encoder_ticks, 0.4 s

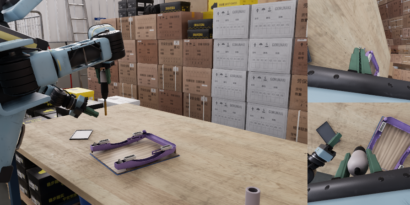R joints 123 0 -89 70 92 -87 43, 546 73 317, 18 10 -98, 46 -89 0, 35. L joints 112 50 -125 117 -6 -41 -17, 557 187 131, 79 -34 -51, 21 -64 74, 2. Torso joints 446. Base. Camera -234 -1089 514, 67 71 -22, 72 -69 -2
3450,2052,1040,2849,3094,1063,2540,35,3318,2621,626,3375,1984,1581,1856,2,446,0,0,2048

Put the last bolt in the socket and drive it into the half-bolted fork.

3457,2053,1043,2850,3096,1059,2541,0,3270,2560,626,3393,1822,1475,1656,0,444,0,0,2048
